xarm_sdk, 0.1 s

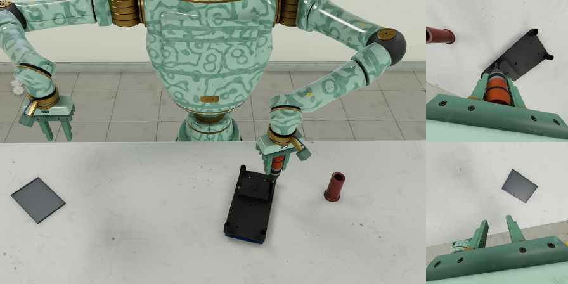R 399 -401 1004, 0 0 -100, 0 -100 0, 40. L 441 177 919, -1 0 -100, 33 -94 0, 37. Base. Camera 1160 -12 1772, -69 2 -72, 1 100 1
right.set_servo_cartesian([399.2, -400.5, 1003.5, 179.8, 0.1, 0.2])
right.set_gripper_position(306)
left.set_servo_cartesian([441.1, 177.2, 918.8, 180.0, 0.4, 19.2])
left.set_gripper_position(285)
base.move(0.0, 0.0, 0.0)

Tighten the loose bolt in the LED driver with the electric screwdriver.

right.set_servo_cartesian([398.9, -400.7, 1003.5, 179.9, 0.1, 0.2])
left.set_servo_cartesian([441.1, 177.1, 920.9, 180.0, 0.2, 19.2])
left.set_gripper_position(0)
